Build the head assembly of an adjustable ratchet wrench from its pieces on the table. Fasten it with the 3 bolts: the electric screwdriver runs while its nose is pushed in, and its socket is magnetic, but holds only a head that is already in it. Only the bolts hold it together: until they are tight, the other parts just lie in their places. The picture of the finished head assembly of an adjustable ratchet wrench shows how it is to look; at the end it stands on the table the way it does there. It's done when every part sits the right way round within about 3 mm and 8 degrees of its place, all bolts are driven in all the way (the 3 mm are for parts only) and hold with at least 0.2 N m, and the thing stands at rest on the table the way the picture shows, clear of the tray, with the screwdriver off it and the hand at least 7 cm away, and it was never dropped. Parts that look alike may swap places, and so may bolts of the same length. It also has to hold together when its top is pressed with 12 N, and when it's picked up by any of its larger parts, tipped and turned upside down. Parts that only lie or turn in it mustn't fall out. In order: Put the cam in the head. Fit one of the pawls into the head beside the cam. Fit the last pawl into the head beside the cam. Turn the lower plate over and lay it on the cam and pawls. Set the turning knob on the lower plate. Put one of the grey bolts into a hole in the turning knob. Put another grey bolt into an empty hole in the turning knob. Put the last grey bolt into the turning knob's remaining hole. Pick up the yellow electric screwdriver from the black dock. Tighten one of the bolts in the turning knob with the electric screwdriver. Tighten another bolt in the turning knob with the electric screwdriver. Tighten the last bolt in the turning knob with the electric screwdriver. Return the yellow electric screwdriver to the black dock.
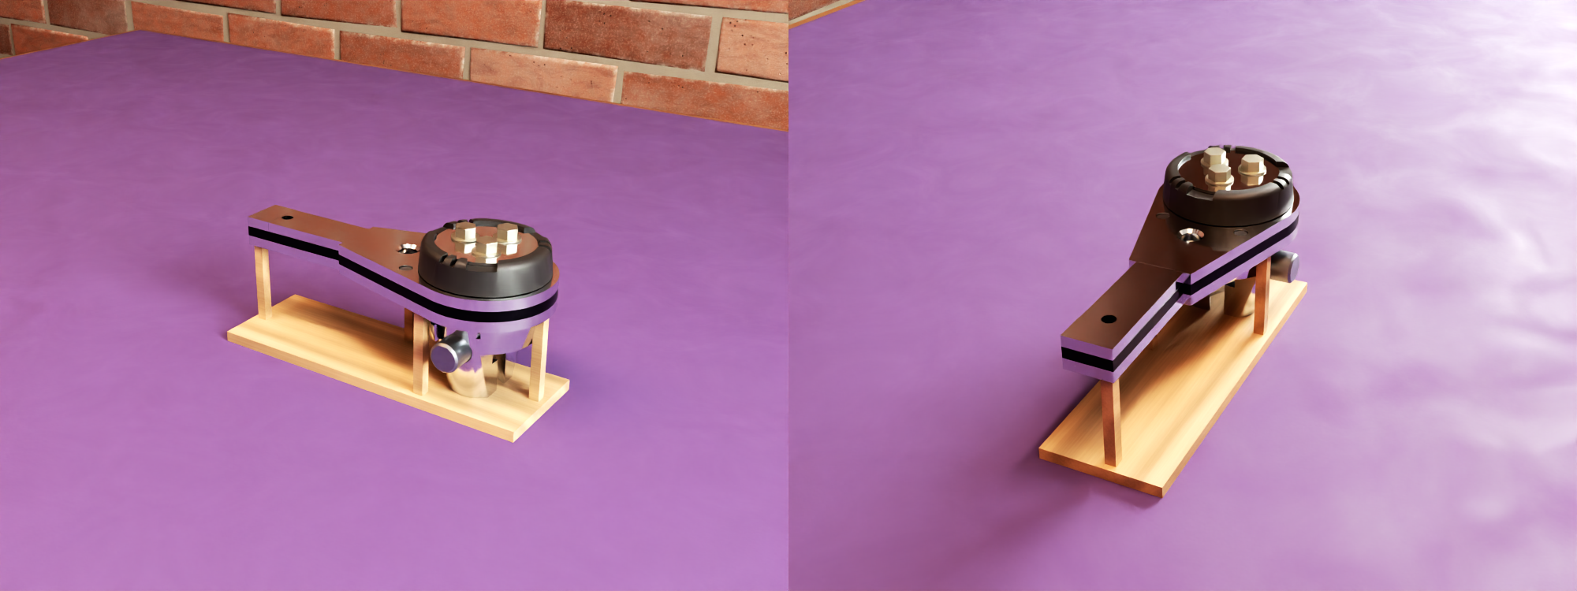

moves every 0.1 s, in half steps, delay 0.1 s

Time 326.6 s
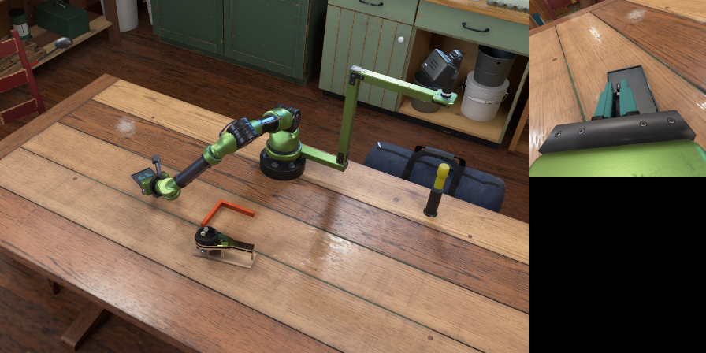C540 R405828632447544573581500559013e492751597

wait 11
R500496500
R500478500
R503460495496502501500
R514458483487508506500
R524464470476514511500
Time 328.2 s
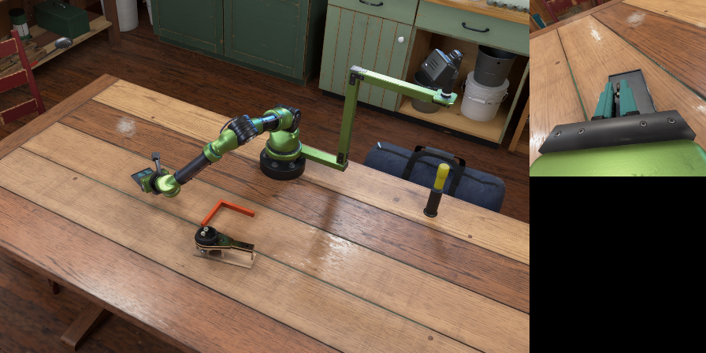C540 R405824632447545572581501558013e494747598

R537474455465520517500
R544482447460526519500
R549486441456530520500
R551486441456532520500
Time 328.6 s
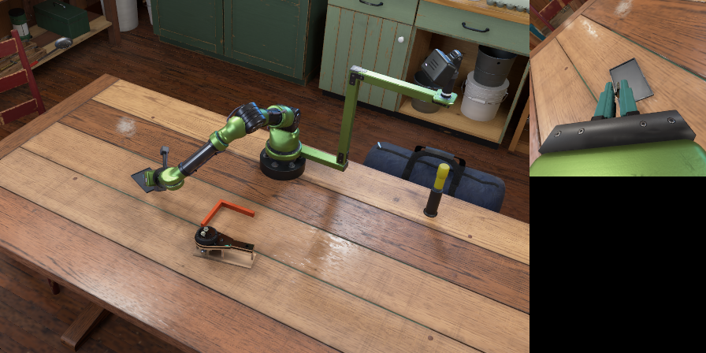C540 R414818621453557567588526540013e501736601

R551486441456534520500
R547486442457536517500
R547488442458538515500
R551488441460538512500
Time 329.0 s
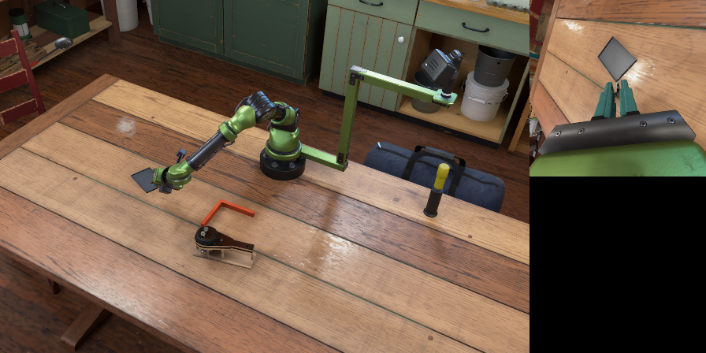C540 R424814608460571557588546504013e506730604

R550488439460540512500
R550488439462542512500
R548486439463544509500
R546484440464546507500
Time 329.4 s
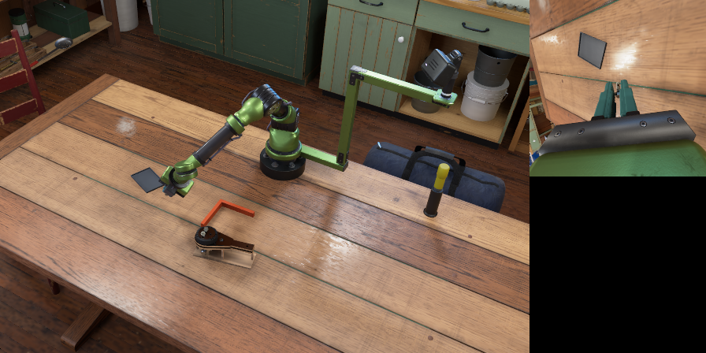C540 R435812595468583545579550464013e511725606

R545484442466546506500
R545484440466548504500
R546484440467548502500
R548484439469550501500
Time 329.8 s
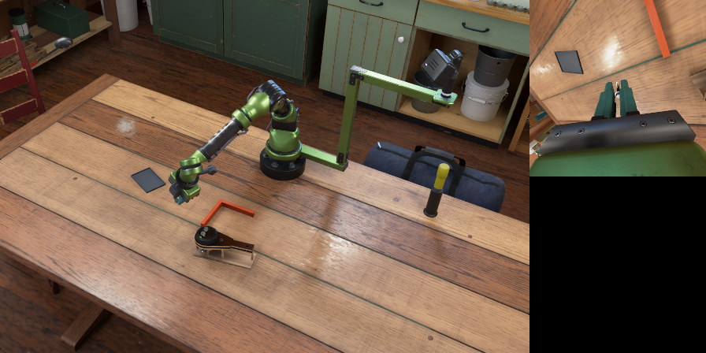C540 R444808583477591534561541432013e513724607

R550482439470550499500
R548480437472550498500
R547482435474552496500
R548486437475550493500e514504492
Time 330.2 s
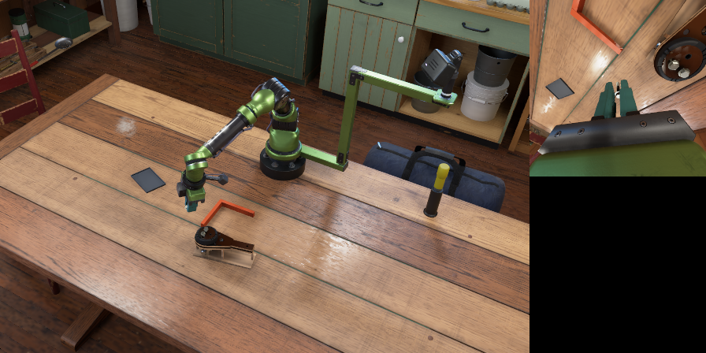C540 R454804570488597519530522407013e516722608

R548488444479548492500
R546488451483544491500
R539488457485538492500
R532492461487532491500
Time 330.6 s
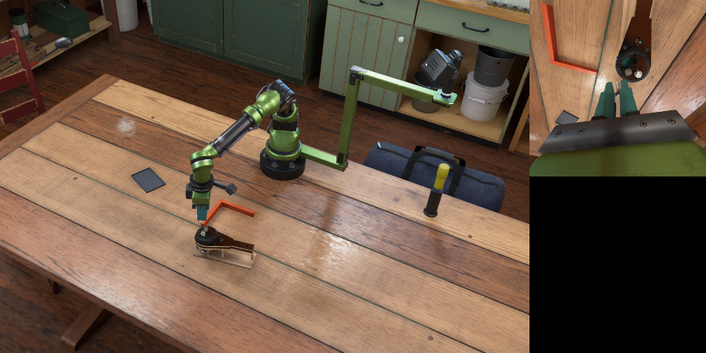C540 R466801557499600505492505400013e520723607

R526498467489526493500
R520506475492522494500
R510514484495512497500
R502520493498506499500
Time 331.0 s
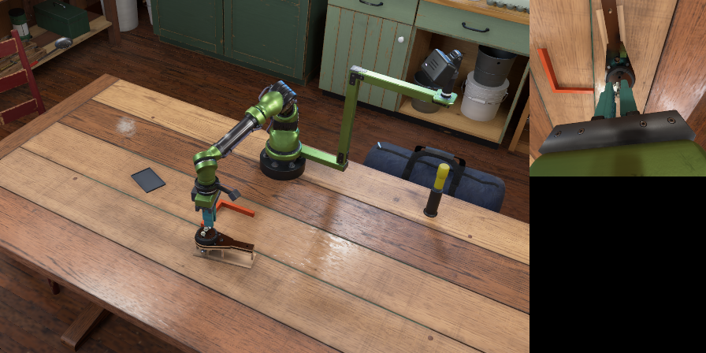C540 R471801550504600498473499404013e521724605

R501516498
R500506500
hold
hold
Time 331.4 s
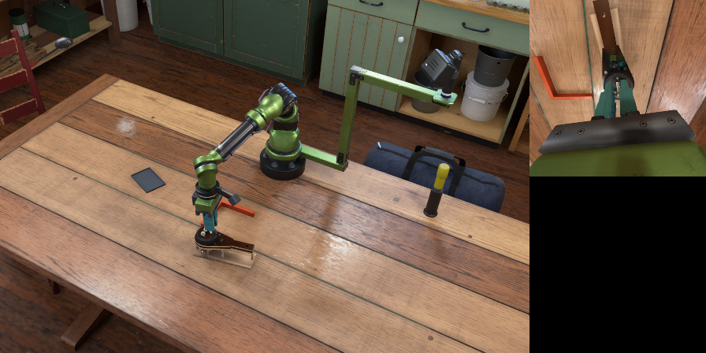C540 R471804550504600497472498404013e521725605

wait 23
R501504502498500499500
R501508502496500499500
R500508500
R500506500
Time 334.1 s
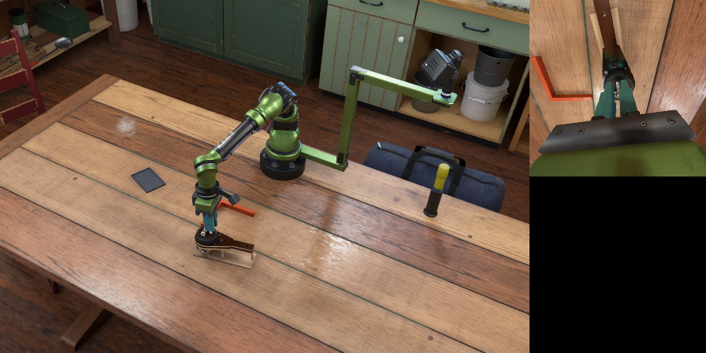C540 R471805550505600495472497404013e521724605

R500506500
R500506500
R498502501
hold
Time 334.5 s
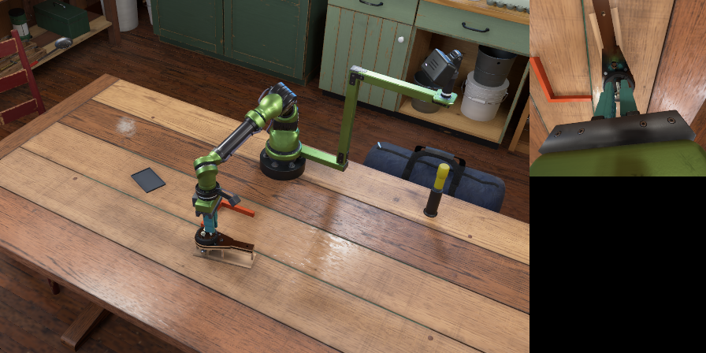C540 R471806550505600495472497404013e521724605

R498500501
R498500501501500504500
R500500500504500513500
R504502501506500521500
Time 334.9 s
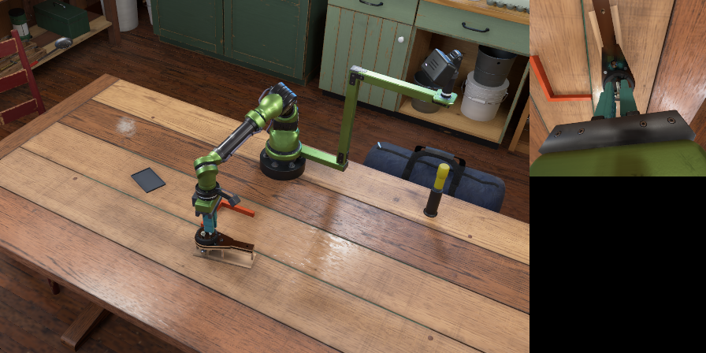C540 R470806550502600496472497404013e521724605

R506502500508500525500
R506502498508500525500
R506504498508500525500
R508504498507500523500
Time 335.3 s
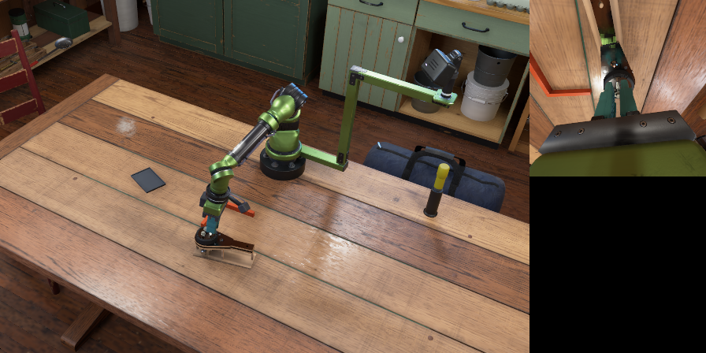C540 R472806550482598502473497404013e531725604

R506504500506500519500
R506504500504500513500
hold
hold
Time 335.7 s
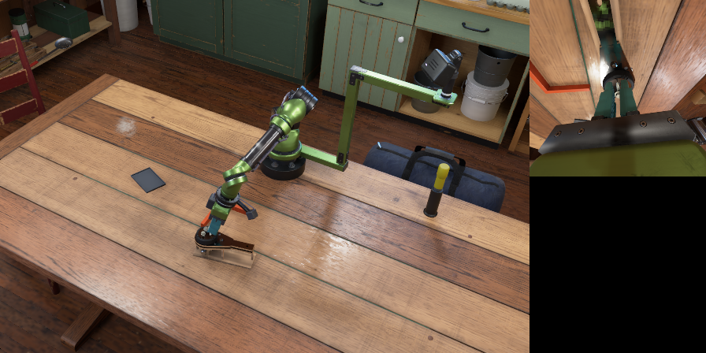C540 R472807550471596504473496404013e536726603

hold
R502502501502500499500
hold
hold
R502502501499502496500
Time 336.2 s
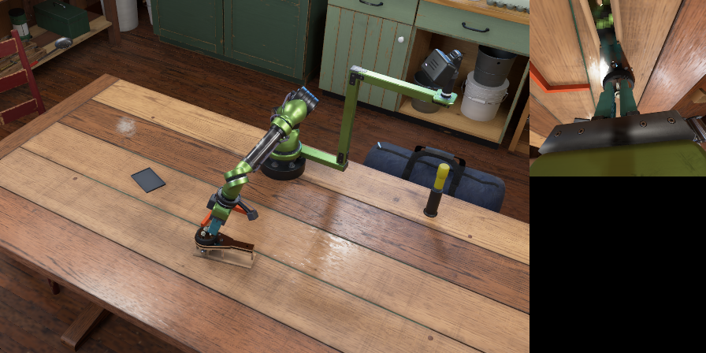C540 R472807550470595505473496404013e537726603

R502502499498502492500
R500504500498500488500
hold
R502502499
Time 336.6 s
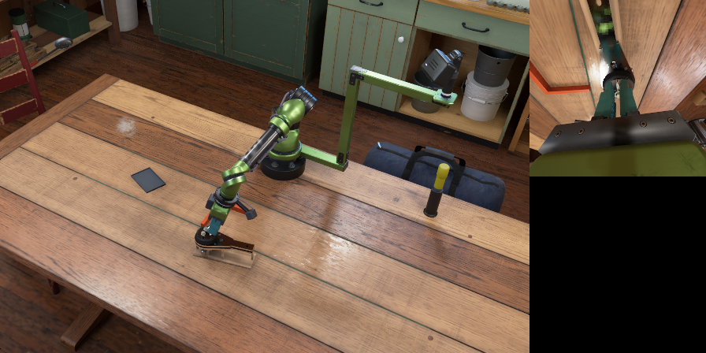C540 R472807550475597504472497404013e534726603

R500502500499500498500
hold
R500502500501500502500
R500502500502500506500
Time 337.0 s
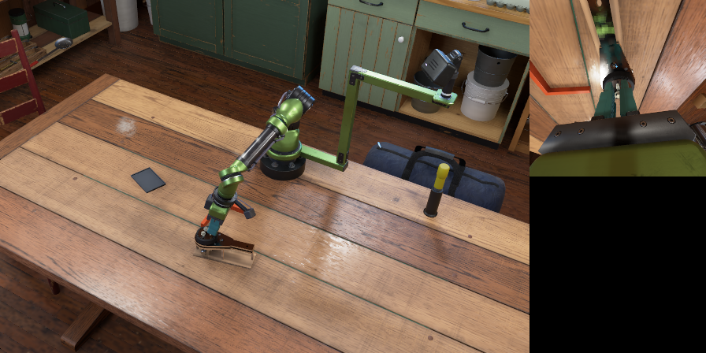C540 R472808550476597503472496404013e534726603

R502502499502500506500
R502500499502500506500
hold
hold
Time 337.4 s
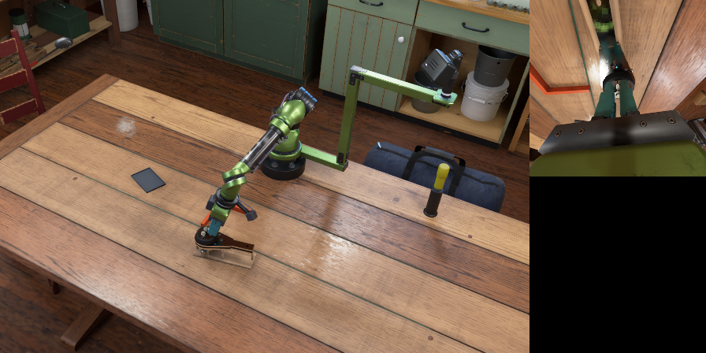C540 R472808550471596505473497404013e536727603

R500500500
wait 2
R500504500
R500508500
R500512500
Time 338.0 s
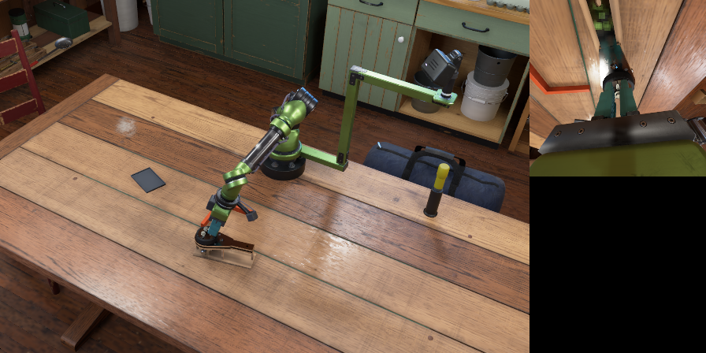C540 R472808550471596505473497404013e536727602

R500510500500500500515
R500506500500500500509
hold
hold
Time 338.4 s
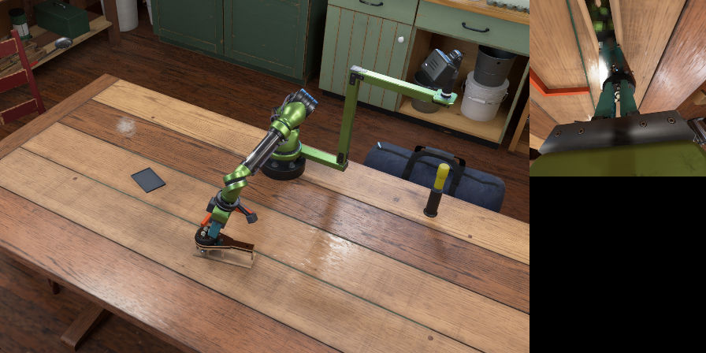C540 R472810549471596505473497404013e536727602

hold
hold
hold
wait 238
R502492499
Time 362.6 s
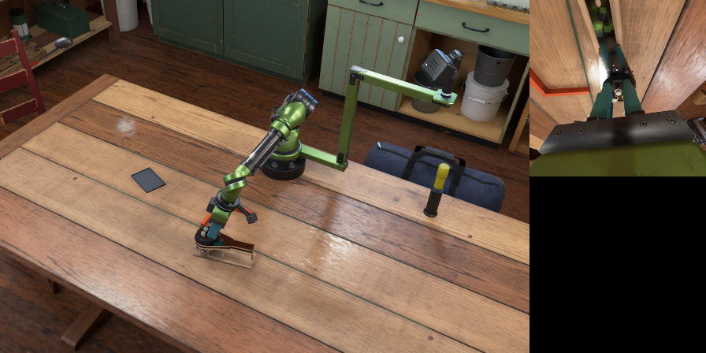C540 R472810549471596505473497404022e536727602

R506476500502498499500
R518468503503490497500
R532470509509480495500
R553476515514468492500
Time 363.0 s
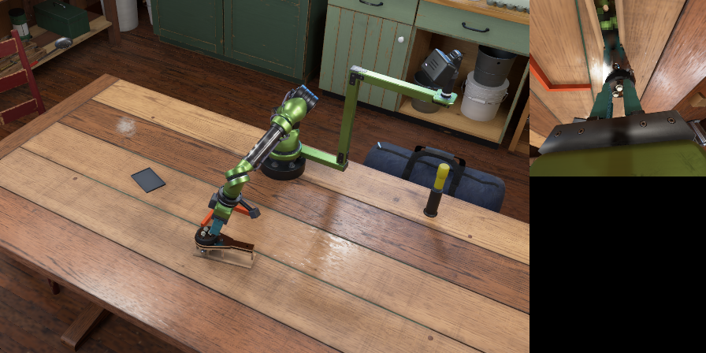C540 R475805550472596505478499403022e536725604

R568482519517456488500
R580484522519450486500
R587484524521446485500
R591484525520444483500
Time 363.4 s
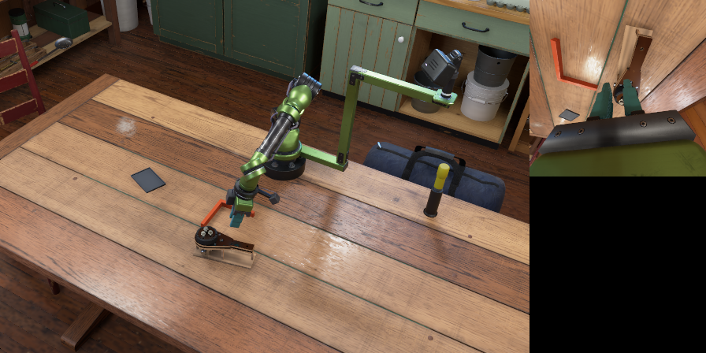C540 R493801555479597510517514402022e540718613

R591484525518444482500
R589486525518444482500
R588486528517444480500
R586484528515444481500
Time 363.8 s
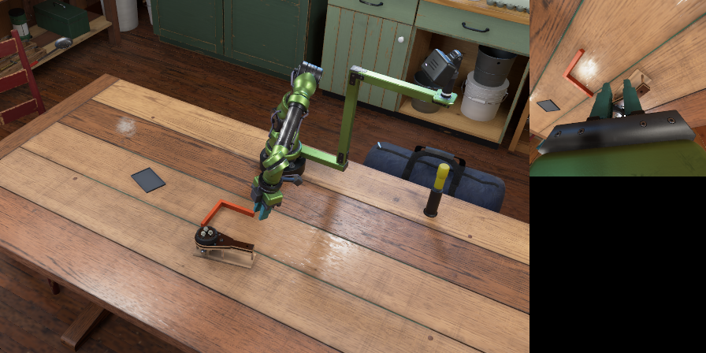C540 R510798560485598514553520418022e540714620

R584484522514444479500
R584486521514444479538
R585488524512444478500
R588490530510444478500e491488519
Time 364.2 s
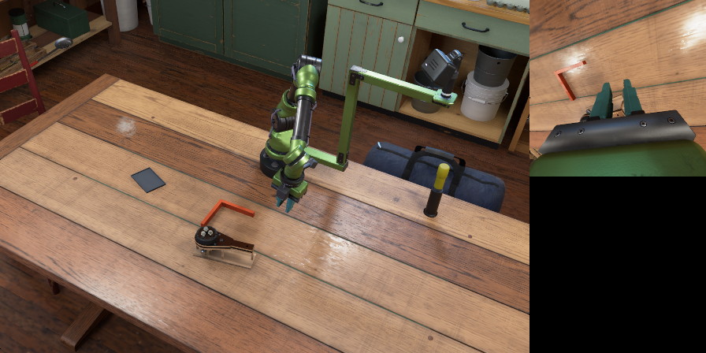C540 R528795565493598520585516449022e540711625

R590488529509444476500
R590484529509444476500
R592484526507444475500
R589484525505446475500
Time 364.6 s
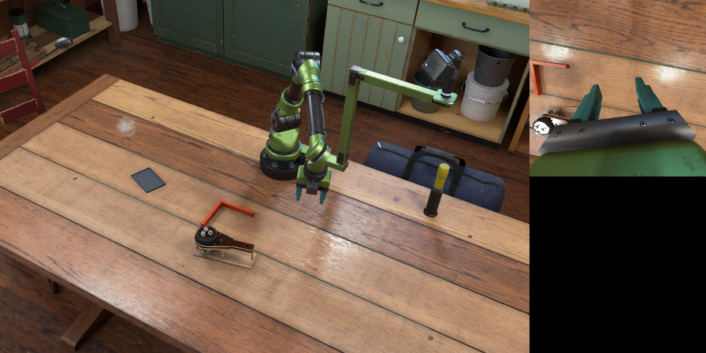C540 R550791572502597525600500495060e540708630

R589484525504446474500
R589484525504444472500
R589484523504444472500e498502492
R589484525502446472500
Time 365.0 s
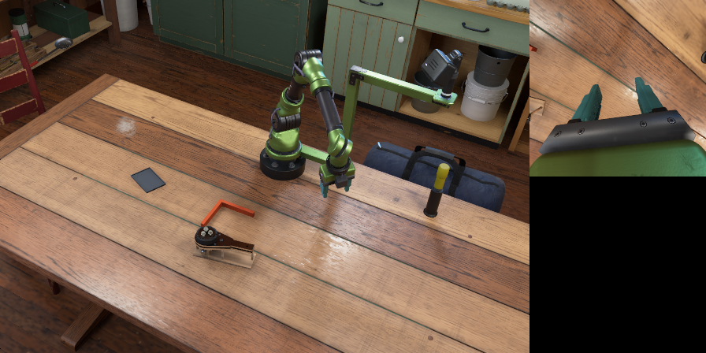C540 R567788577508595529593482531060e541708631

R587484526499446471500
R588482528499446471500
R585482526499448469500
R583482527497448470500
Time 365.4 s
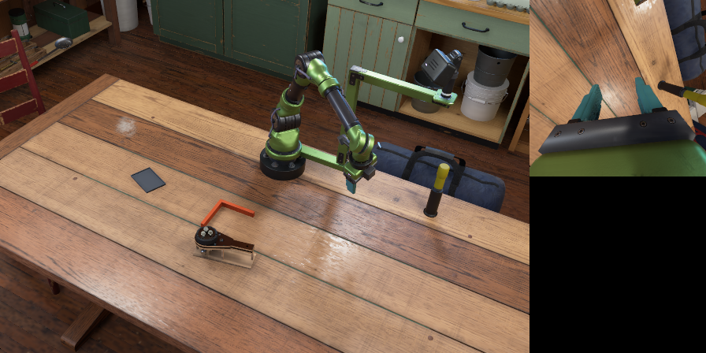C540 R588784583517592535563463568060e543709628

R583482527496448468500
R586480528495448468500
R587482526494448466500
R589484525494448466500e511516474
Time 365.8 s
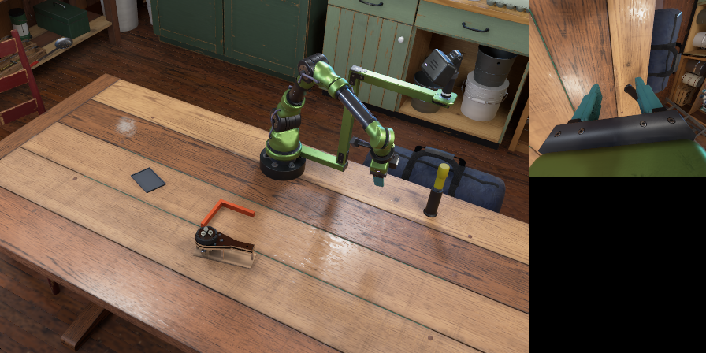C540 R605780588522589539528456585060e545711627

R589486525491450465500
R589486525490452466500
R590486527490452466500
R587484526489452464500e521530464
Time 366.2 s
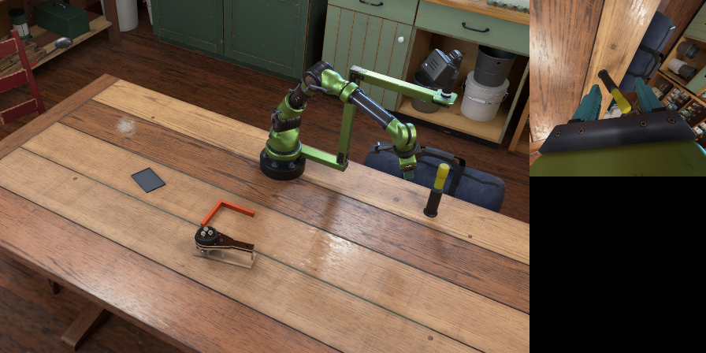C540 R624777594529586543483461590060e549715621

R585484524488454462500
R580484522487458464500
R577484525488460468500e529536470
R569486521489464470500e526540467
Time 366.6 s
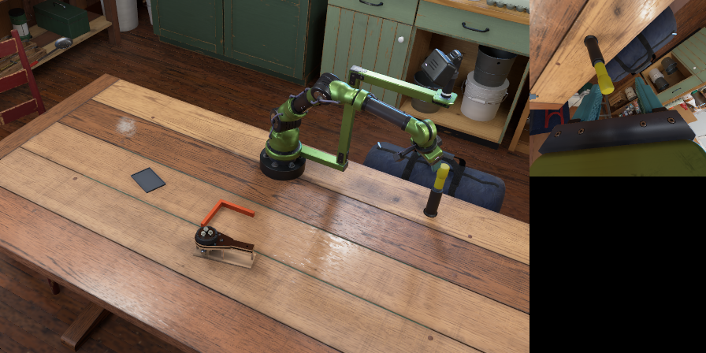C540 R642773600536581547445478580060e555721615

R559492515490470474500
R548498515491476478500e524530482
R541504511492480481500
R529512506494486487500e512526484
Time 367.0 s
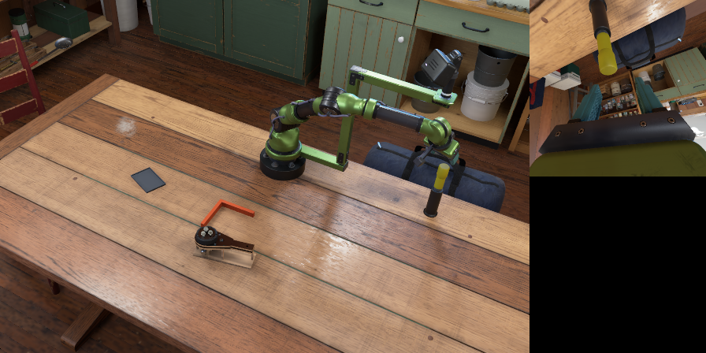C540 R654772603540577549426495567060e561729609

R516522504498494492500
R506520500
R502510499
R500502500500500500500
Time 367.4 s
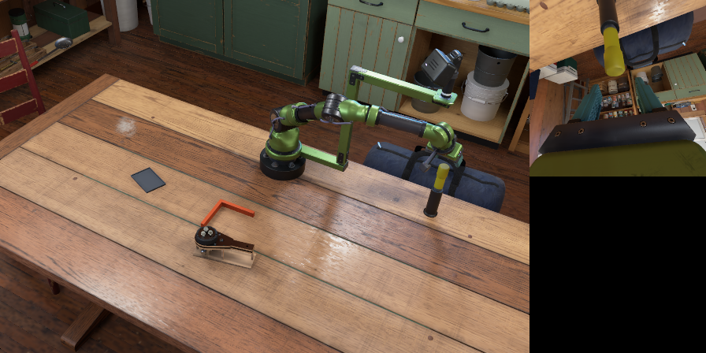C540 R657776604541576550423500564060e562733606

hold
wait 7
R500504500
R500514500
R499526498
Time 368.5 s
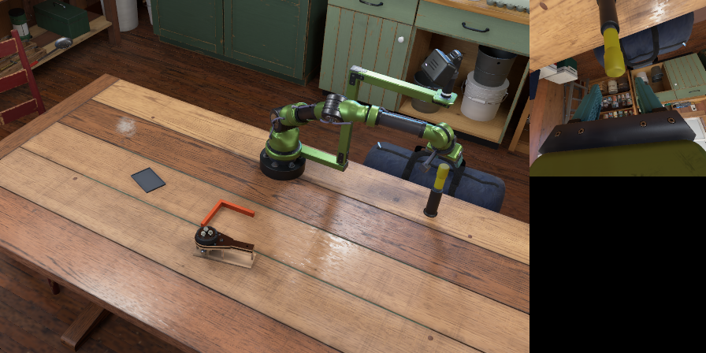C540 R657777604541576550423500564060e562733606

R499534498
R499536498
R498532501
R498526501
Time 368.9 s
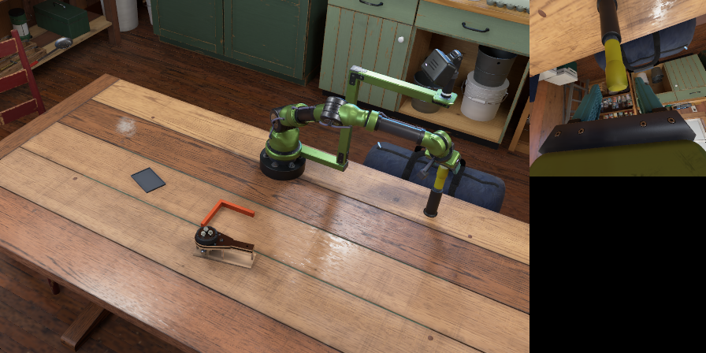C540 R657784603541576550423500564060e561735604

R499518498
R499510496
R499504498
hold
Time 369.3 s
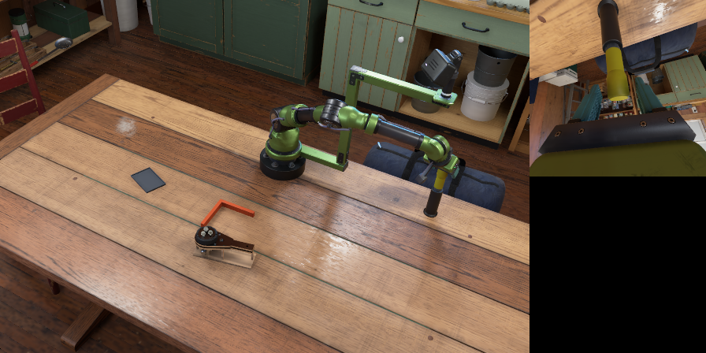C540 R656787603541576550423500564060e561736604

R500500500500500500460
R500500500500500500460
R500500500500500500460
hold
R500500500500500500460
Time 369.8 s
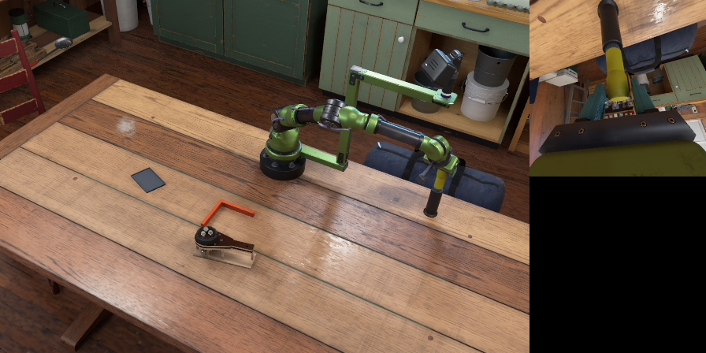C540 R656787603541576550423500564039e561736604

R500500500500500500490
R500500500500500500490
R500500500500500500490
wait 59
R500496500
R498476501
R496450499
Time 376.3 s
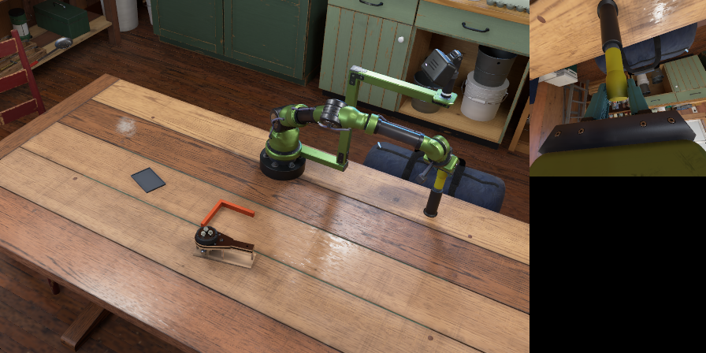C540 R656785603541576550423500564035e561735604

R498426501
R501414502
R499414502
R493424498
